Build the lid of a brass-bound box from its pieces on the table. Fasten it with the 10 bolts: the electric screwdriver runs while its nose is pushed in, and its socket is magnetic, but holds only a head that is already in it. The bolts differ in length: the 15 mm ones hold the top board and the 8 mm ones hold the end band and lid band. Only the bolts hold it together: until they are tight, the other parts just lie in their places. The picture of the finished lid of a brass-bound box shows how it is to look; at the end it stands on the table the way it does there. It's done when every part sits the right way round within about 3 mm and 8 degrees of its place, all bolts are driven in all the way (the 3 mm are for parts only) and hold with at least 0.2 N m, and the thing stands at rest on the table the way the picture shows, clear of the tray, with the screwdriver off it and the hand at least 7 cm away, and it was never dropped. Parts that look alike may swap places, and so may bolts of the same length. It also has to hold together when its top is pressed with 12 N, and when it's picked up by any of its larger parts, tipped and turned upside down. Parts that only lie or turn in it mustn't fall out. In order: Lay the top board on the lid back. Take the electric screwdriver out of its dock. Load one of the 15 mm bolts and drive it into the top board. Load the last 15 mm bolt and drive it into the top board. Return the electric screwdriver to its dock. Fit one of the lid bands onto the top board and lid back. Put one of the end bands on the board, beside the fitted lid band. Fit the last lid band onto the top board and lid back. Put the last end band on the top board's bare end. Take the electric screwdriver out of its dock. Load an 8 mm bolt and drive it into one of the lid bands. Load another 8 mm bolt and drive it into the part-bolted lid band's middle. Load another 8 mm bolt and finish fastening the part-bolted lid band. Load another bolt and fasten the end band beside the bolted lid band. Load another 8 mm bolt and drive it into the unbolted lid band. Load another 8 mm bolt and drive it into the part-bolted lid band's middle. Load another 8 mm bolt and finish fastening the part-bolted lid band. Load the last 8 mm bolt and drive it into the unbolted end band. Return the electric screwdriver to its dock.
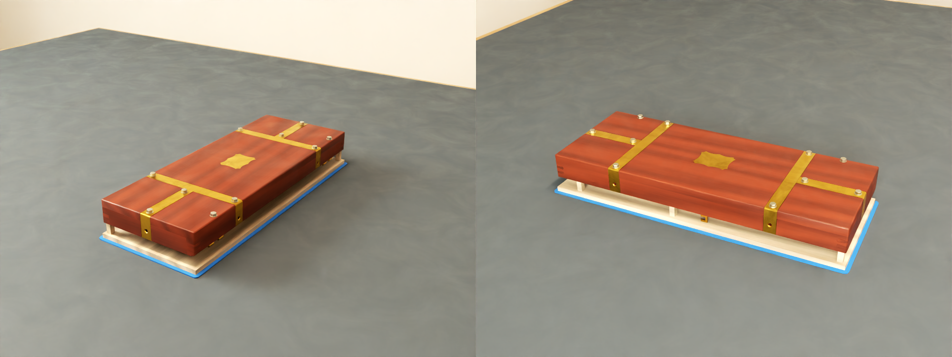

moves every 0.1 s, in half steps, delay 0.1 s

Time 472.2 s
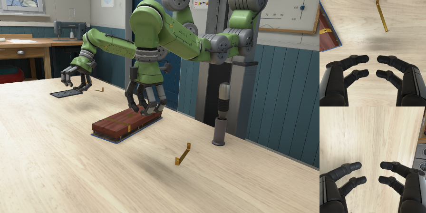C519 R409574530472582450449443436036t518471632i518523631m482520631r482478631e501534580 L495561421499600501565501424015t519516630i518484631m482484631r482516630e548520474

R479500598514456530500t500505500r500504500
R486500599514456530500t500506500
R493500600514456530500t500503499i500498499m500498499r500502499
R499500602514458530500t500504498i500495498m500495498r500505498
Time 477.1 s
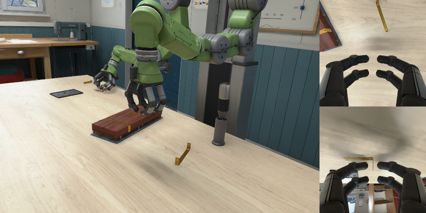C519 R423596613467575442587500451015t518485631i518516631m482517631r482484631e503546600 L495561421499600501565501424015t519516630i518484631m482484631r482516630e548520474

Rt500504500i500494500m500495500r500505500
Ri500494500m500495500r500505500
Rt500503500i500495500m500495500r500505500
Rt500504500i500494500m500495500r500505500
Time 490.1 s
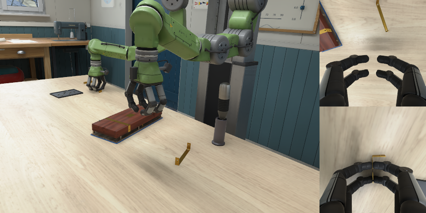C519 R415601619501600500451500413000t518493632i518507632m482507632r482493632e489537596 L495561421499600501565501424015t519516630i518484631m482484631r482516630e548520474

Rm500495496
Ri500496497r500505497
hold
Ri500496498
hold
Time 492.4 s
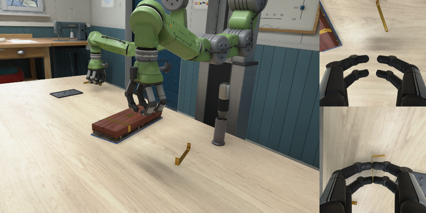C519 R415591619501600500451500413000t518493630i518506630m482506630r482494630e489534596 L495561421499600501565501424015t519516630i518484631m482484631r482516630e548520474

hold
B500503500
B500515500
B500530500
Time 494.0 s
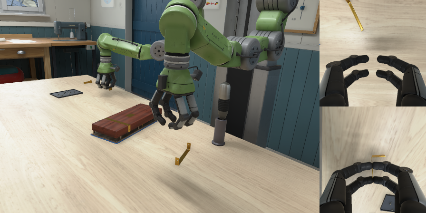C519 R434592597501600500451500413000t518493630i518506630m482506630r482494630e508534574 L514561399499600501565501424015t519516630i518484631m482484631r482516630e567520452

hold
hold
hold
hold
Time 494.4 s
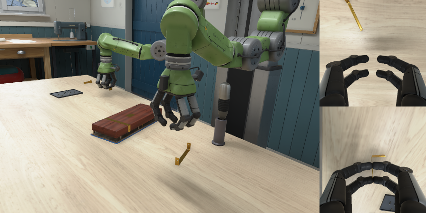C519 R434592596501600500451500413000t518493630i518506630m482506630r482494630e508534573 L515561399499600501565501424015t519516630i518484631m482484631r482516630e567520451

hold
hold
hold
hold
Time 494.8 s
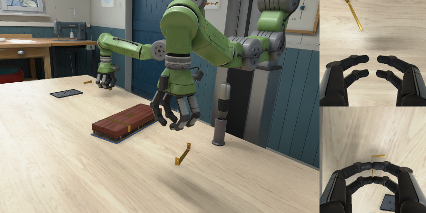C519 R434591596501600500451500413000t518493630i518506630m482506630r482494630e508534574 L515561399499600501565501424015t519516630i518484631m482484631r482516630e567520451

hold
hold
hold
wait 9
R504494493500502500500
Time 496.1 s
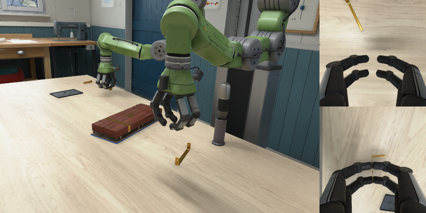C519 R434591596501600500451500413000t518493630i518506630m482506630r482494630e508534574 L515561399499600501565501424015t519516630i518484631m482484631r482516630e567520451

R506488481500506500500
R511480459500514500500
R517470438500522500500
R521462423500530500500
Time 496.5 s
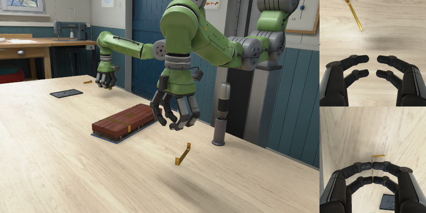C519 R435589590501600500444500417000t518493630i518506630m482506630r482494630e509533572 L515561399499600501565501424015t519516630i518484631m482484631r482516630e567520451

R525460413500534500500
R526466406500534500500
R523474403498534499500
R523482403497534500500
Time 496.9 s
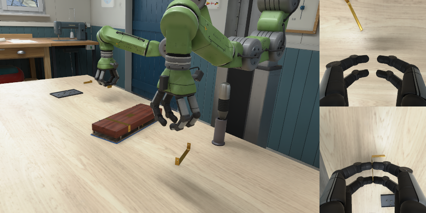C519 R440581571500600501426500433000t518493630i518506630m482506630r482494630e516530566 L515561399499600501565501424015t519516630i518484631m482484631r482516630e567520451

R523488403497536500500
R524492405498536499500e511498481
R526496406498536499500
R526500406497534500500
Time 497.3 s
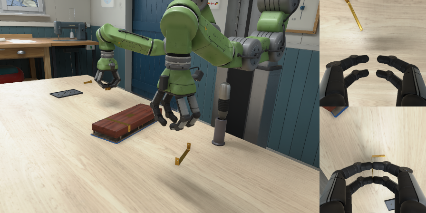C519 R444579550500600501411500455000t518493630i518506630m482506630r482494630e520527561 L515561399499600501565501424015t519516630i518484631m482484631r482516630e567520451

R523500406497534500500e500504482
R524500405498536499500
R526498403498536499500
R524496402497534500500
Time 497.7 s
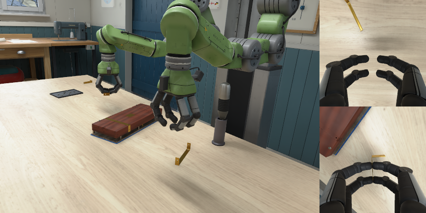C519 R449579530500600501402500480000t518493630i518506630m482506630r482494630e521527557 L515561399499600501565501424015t519516630i518484631m482484631r482516630e567521451

R523496403497534500500e488494471
R522498405497536500500
R520502406497536500500
R523506406497534500500
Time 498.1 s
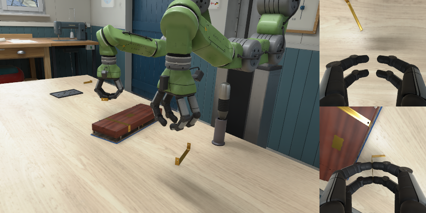C519 R454579508500600500400500506000t518493630i518506630m482506630r482494630e519525551 L515561399499600501565501424015t519516630i518484631m482484631r482516630e567521451

R524510405498534499500
R524514405500534500500i500497498
R523516409499534502500
R521518412496534502500
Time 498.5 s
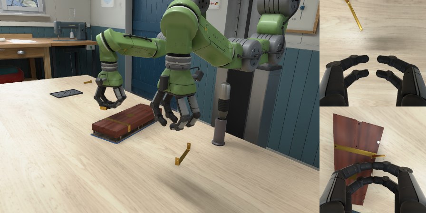C519 R459582488500600501405500531000t518493630i518506630m482506630r482494630e515522541 L515561398499600501565501424015t519516630i518484631m482484631r482516630e567521451

R518520418497532500500
R512522437499524502500
R508524460499514502500
R506520481497508500500
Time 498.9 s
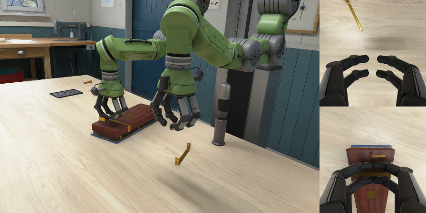C519 R462586472500600501413499550000t518493630i518506630m482506630r482494630e512520531 L515561398499600501565501424015t519516630i518484631m482484631r482516630e567521451

R502514494
R502508501
hold
hold
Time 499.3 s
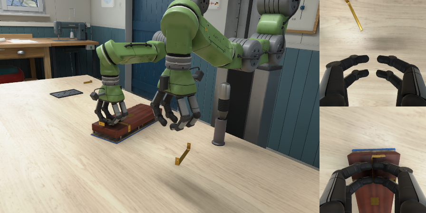C519 R463589470500600500415500552000t518493630i518506630m482506630r482494630e511521529 L515561399499600501565501424015t519516630i518484631m482484631r482516630e567521451

hold
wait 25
R500500503
R502502501
R500504500500502500500r500505497
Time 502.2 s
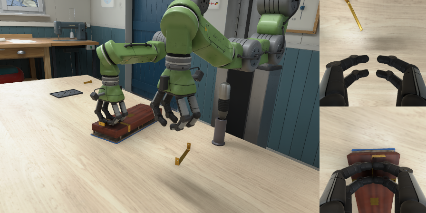C519 R462590470500600500415500552000t518493630i518506630m482506630r482494630e511522529 L515561398499600501565501424015t519516630i518484631m482484631r482516630e567521451

R500504500
hold
R502502501
hold
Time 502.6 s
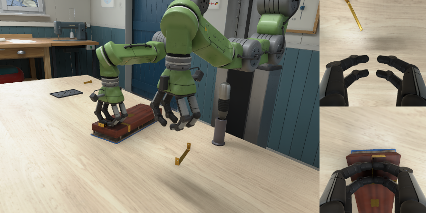C519 R462590470500600500415500553000t518493630i518506630m482506630r482494630e511522529 L515561398499600501565501424015t519516630i518484631m482484631r482516630e567521451

hold
Rt500501499i500498499m500497498r500503498
Rt500501500i500499500m500499500r500501500
Rt500499500i500501500m500501500r500499500
Rt500498500i500502500m500502500r500498500
hold
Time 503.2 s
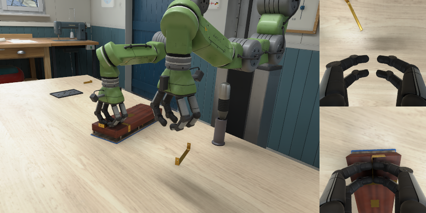C519 R462591470500600500415500553000t518492630i518507630m482507630r482493630e511522529 L515561398499600501565501424015t519516630i518484631m482484631r482516630e567521451

hold
Rt500498500i500502500m500502500r500498500
Ri500503500m500503500r500497500
hold
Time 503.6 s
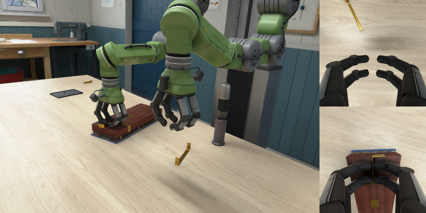C519 R462591470500600500415500553003t518490630i518509630m482509630r482491630e511522529 L515561398499600501565501424015t519516630i518484631m482484631r482516630e567521451

hold
Rt500498500i500503500m500502500r500497500
hold
Rt500497500i500503500m500503500r500497500
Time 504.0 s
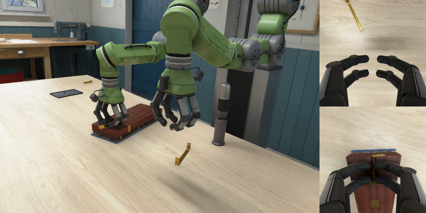C519 R462591470500600500415500553007t518488630i518512630m482512630r482488630e511522529 L515561398499600501565501424015t519516630i518484631m482484631r482516630e567521451

hold
hold
hold
Rt500498500i500502500m500502500r500498500
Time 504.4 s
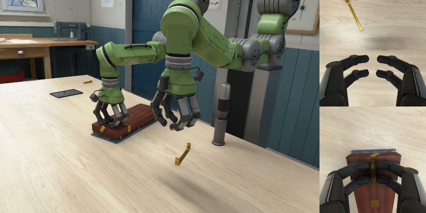C519 R462591470500600500415500553012t518486630i518514630m482514630r482486630e511522529 L515561398499600501565501424015t519516630i518484631m482484631r482516630e567521451

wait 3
Rt500498500i500502500m500502500r500498500
hold
Rt500497500i500503500m500503500r500497500
hold
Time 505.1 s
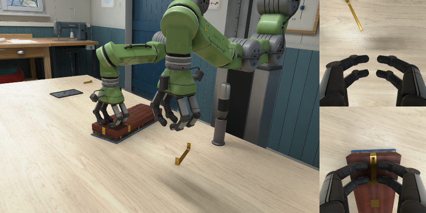C519 R462591470500600500415500553018t518483630i518517630m482517630r482483630e511522529 L515561398499600501565501424015t519516630i518484631m482484631r482516630e567521451

hold
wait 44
R502494501
R500486500
R499482489499498502500t500495500i500505500m500505500r500495500
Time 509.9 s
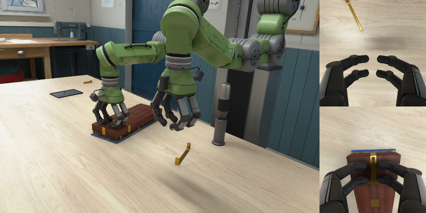C519 R462590469500600500415500553022t518481630i518519630m482519630r482481630e511522529 L515561398499600501565501424015t519516630i518484631m482484631r482516630e567521451

R499482467t500489500i500511500m500511500r500489500
R498488448t500485504i500516505m500516505r500484505
R496492431t500487507i500514507m500514507r500486507e474490441
R498500432
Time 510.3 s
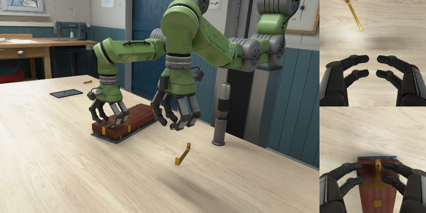C519 R462587461499600500415500552046t518469632i518531633m482531633r482469633e509519524 L515561399499600501565501424015t519516630i518484631m482484631r482516630e567521451

R499506443
R500512463e488504465
R502526491 Le498494499
R503526508e502522501
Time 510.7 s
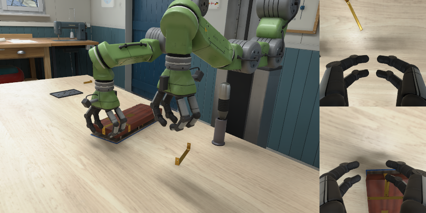C519 R461590450500600500415500552057t518464637i518537637m482537637r482463637e505518513 L515562398499600501565501424015t519516630i518484631m482484631r482516630e567521451

R504512511
R506504511
R503498508
R503500508
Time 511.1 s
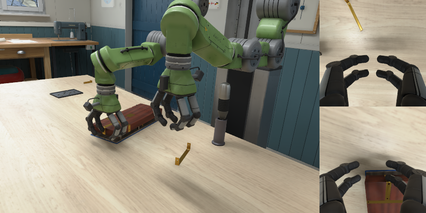C519 R462592451499600499415500552058t518463637i518537637m482537637r482463637e506521515 L515561398499600501565501424015t519516630i518484631m482484631r482516630e567521451

R503500505
R502500504
R500500500
R497500497500500500500
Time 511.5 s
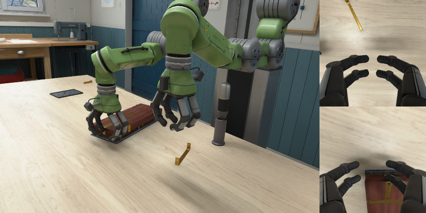C519 R462593452499600499414500552058t518463637i518537637m482537637r482463637e506521515 L515561398499600501565501424015t519516630i518484631m482484631r482516630e567521451

R497498495
R498498496
hold
hold
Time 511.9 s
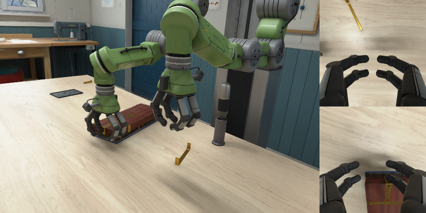C519 R461593450499600499414500552058t518463637i518537637m482537637r482463637e505520514 L515561398499600501565501424015t519516630i518484631m482484631r482516630e567521451

hold
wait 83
R500496503 L504496501
R499488502 L511490494500498500500
R501478498500498500500e497500495 L522482484500494500500e508480491
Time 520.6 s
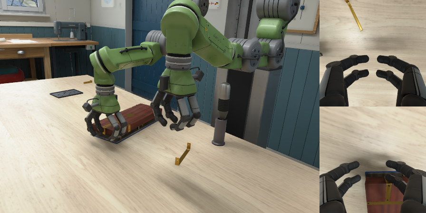C519 R461592450499600499414500552058t518463637i518537637m482537637r482463637e505520514 L515561398499600501565501424015t519516630i518484631m482484631r482516630e567521451

R505466494498494499500 L535472472500488500500
R512462486497486495500t500503496i500495493m500495493r500505493 L548464463500486500500e519456484
R524464476494474489500t500511493i500490493m500489493r500511493e495486485 L558456455500484500500
R534466466491462486500t500511494i500489494m500488494r500512494 L562454450498482499500e522456477
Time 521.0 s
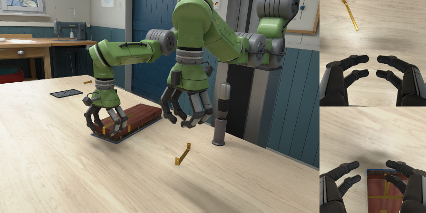C519 R462587449501600498412502547056t518464636i518535636m482536636r482464636e505518513 L522556392499600501570501429015t519516630i518484631m482484631r482516630e570514449

R546474466489454485500t500508497i500490498m500489498r500510498e499492483 L562458450498482499500
R554472465485450484500i500490500r500505500 L560454452497482500500
R565486477483450483500t500502500i500495500m500495500r500505500 L561460455500482500500
R570486484480452483500t500503500i500495500m500495500r500505500 L558458455500484500500
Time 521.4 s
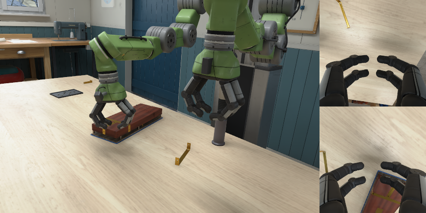C519 R472581441513599492402514516032t518475631i518523630m482523630r482477630e505517510 L535547381499600500579501439015t519516630i518484631m482484631r482516630e575506444

R576494495480450483500t500502500i500499500m500499500r500501500 L552462458498486499500
R578498502479450484500t500503499i500497499m500498499r500502499 L543470466498486499500
R580500503475452486500t500505498i500494497m500495497r500505497 L528478477498490499500
R580500503473454485500t500505498 L516486488
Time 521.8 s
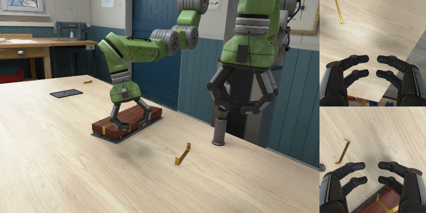C519 R488579438528595486406524476025t518478630i518519630m482519630r482480630e510520513 L546539371499600500586501449015t519516630i518484631m482484631r482516630e579499438

R578500502472454486500t500504499i500495498m500495498
R580502503471454488500t500503500i500497500m500497500r500503500
R584508510471454488500i500498500m500497500r500503500
R582516521469458489500t500499502i500505503m500504503r500497503 L500498503
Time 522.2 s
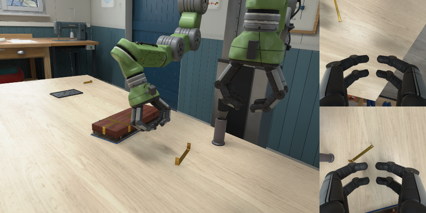C519 R506579437542588479423523441014t518483629i518513628m482514628r482485628e516526519 L548538369499600500587501450015t519516630i518484631m482484631r482516630e579498437

R582530534467460490500e532556549
R575538541467462490500
R565540544471466491500
R552534537477474493500
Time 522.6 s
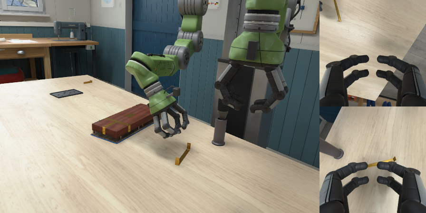C519 R523585443555579474446510416019t518482631i518517631m482517630r482483630e523537529 L548538369499600500587501450015t519516630i518484631m482484631r482516630e579499437

R536528529485482495500
R521516516490488496500
R509508508
hold
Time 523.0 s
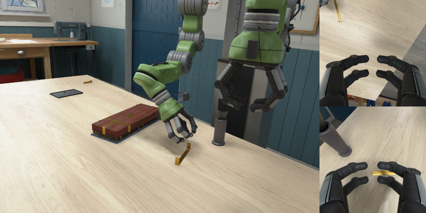C519 R532591449562574473460500408020t518482631i518518631m482518630r482482631e527542536 L548538369499600500587500450015t519516630i518484631m482484631r482516630e579498437

hold
hold
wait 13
R503502503
R506506500
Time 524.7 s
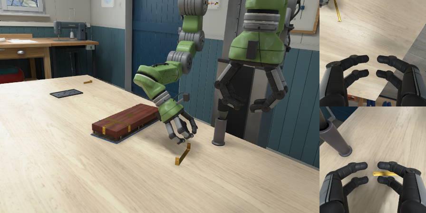C519 R532591449562574473460500408020t518482631i518518631m482518630r482482631e527542536 L548538369499600500587500450015t519516630i518484631m482484631r482516630e579498437

R508510497
R508512497
R510514498
R511512499
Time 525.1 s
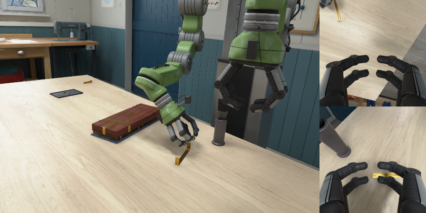C519 R534593448562574473460500408020t518482631i518518631m482518630r482482631e527543535 L548538369499600500587500450015t519516630i518484631m482484631r482516630e579498437

R508508499
R506504500
hold
hold
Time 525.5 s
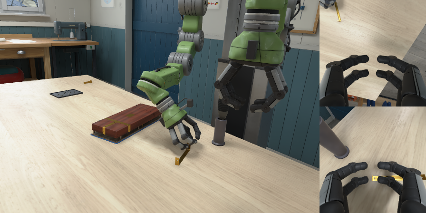C519 R535596447562574473460500408020t518482631i518518631m482518630r482482631e527543535 L548538369499600500587500450015t519516630i518484631m482484631r482516630e579498437

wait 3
Rt500506500i500495500m500496500r500504500
Rm500495500r500505500
Rt500506500i500495500m500495500r500505500
Rt500503500i500495500m500495500r500505500
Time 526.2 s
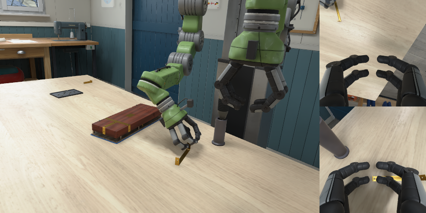C519 R535596447562574473460500408011t518487631i518514631m482514631r482486631e527543535 L548538369499600500587500450015t519516630i518484631m482484631r482516630e579498437

Rt500503500i500495500m500495500r500505500
Rt500503500i500495500m500495500r500505500
Rt500503500i500495500m500495500r500505500
Rt500504500i500495500m500495500r500505500
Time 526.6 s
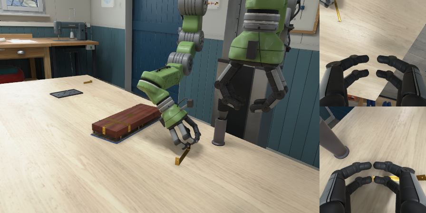C519 R535596447562574473460500408002t518491631i518509631m482509631r482491631e527543535 L548538369499600500587500450015t519516630i518484631m482484631r482516630e579498437

Rt500504500m500496500r500504500
Rt500500499i500498499m500498499r500502499
Rt500501498i500496497m500496497r500504497
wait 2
Rm500497498
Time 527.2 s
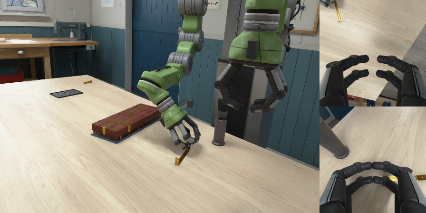C519 R535596447562574473460500408000t518493630i518506630m482506630r482494630e527543535 L548538369499600500587500450015t519516630i518484631m482484631r482516630e579498437

Ri500497498
hold
R502500501503500505500
R504500501505500512500
R507500501507500519500
R508500499509500526500
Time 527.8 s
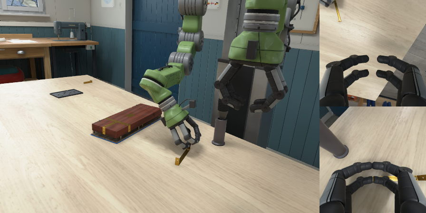C519 R536596447557578475460500408000t518493630i518505630m482506630r482494630e528543534 L548538369499600500587500450015t519516630i518484631m482484631r482516630e579498437

R508502499512500529500
R510502501514500530500
R508502499512500532500
R508502499512500532500
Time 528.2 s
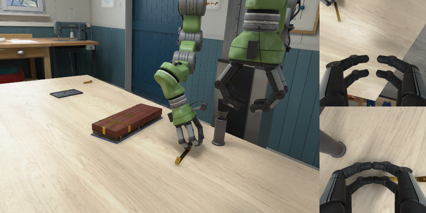C519 R537597447539590483460499408000t518493630i518505630m482506630r482494630e532541533 L548538369499600500587500450015t519516630i518484631m482484631r482516630e579498437

R508504499514500530500
R507504498514500530500
R508504499514500530500
R510506498512500529500
